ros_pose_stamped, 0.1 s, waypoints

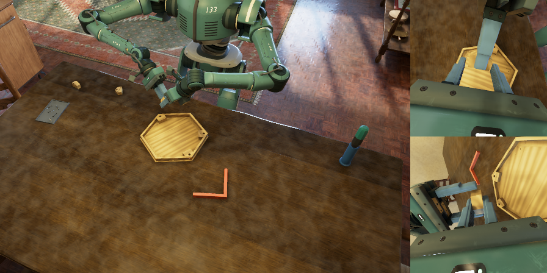R 449 -1 222, 42 71 -56, -5 -60 -80, 19. L 457 14 220, -5 -61 -79, -90 36 -22, 52. Base. Camera 1258 502 1111, -59 -24 -77, -38 92 0
right_pose: {position: {x: 0.4491, y: -0.0014, z: 0.2221}, orientation: {x: -0.877, y: 0.117, z: -0.182, w: 0.430}}
right_gripper: {position: 0.0186}
left_pose: {position: {x: 0.4569, y: 0.0140, z: 0.2199}, orientation: {x: 0.502, y: -0.803, z: 0.257, w: 0.192}}
left_gripper: {position: 0.0516}
base: {forward: 0.0000, left: 0.0000, turn_left: 0.000}

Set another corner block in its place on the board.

right_pose: {position: {x: 0.4490, y: -0.0011, z: 0.2223}, orientation: {x: -0.876, y: 0.119, z: -0.182, w: 0.429}}
right_gripper: {position: 0.0010}
left_pose: {position: {x: 0.4571, y: 0.0144, z: 0.2206}, orientation: {x: 0.502, y: -0.803, z: 0.258, w: 0.192}}
left_gripper: {position: 0.0523}
